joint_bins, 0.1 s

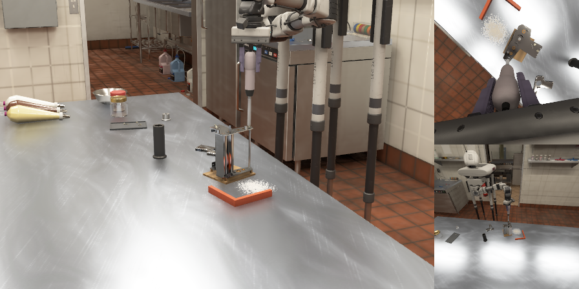R joints -97 104 81 78 81 97 138, 565 503 336, 5 7 -100, 87 -50 1, 35. Torso joints 668. Base. Camera 1283 2102 648, -34 -89 -30, -93 36 -1

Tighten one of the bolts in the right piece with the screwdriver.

128 128 128 128 128 128 128 1 128 128 128 128
